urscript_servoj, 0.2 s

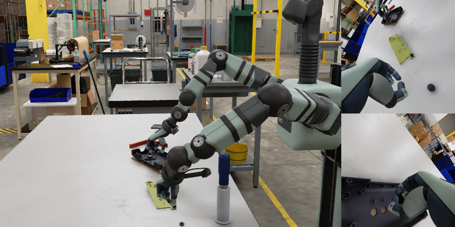R joints 123 17 29 95 37 10 -1, 599 -206 54, 0 0 -100, 96 -26 0, 0, tips 14 30 90, 15 49 91, 6 37 62, -9 34 55. L joints 118 37 15 70 -11 -49 -88, 573 302 60, 0 0 -100, -34 94 0, 0, tips 15 -30 90, 15 -49 92, 6 -36 62, -9 -34 55. Torso joints 631. Base. Camera 638 1429 589, -6 -97 -22, -100 6 -1
servoj([2.1422, 0.2951, 0.5100, 1.6496, 0.6512, 0.1670, -0.0210]) # right
rq_move(254) # right
set_thumb([0.014, 0.030, 0.090]) # right
set_index([0.015, 0.049, 0.091]) # right
set_middle([0.006, 0.037, 0.062]) # right
set_ring([-0.009, 0.034, 0.055]) # right
servoj([2.0621, 0.6457, 0.2573, 1.2272, -0.1841, -0.8584, -1.5395]) # left
rq_move(255) # left
set_thumb([0.015, -0.030, 0.090]) # left
set_index([0.015, -0.049, 0.092]) # left
set_middle([0.006, -0.036, 0.062]) # left
set_ring([-0.009, -0.034, 0.055]) # left
set_torso([0.631])
set_base([0.000, 0.000, 0.0000])

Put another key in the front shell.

set_index([0.016, 0.049, 0.091]) # right
set_middle([0.005, 0.037, 0.062]) # right
servoj([2.0340, 0.6708, 0.2214, 1.2287, -0.2287, -0.8871, -1.6146]) # left
rq_move(253) # left
set_middle([0.005, -0.036, 0.062]) # left
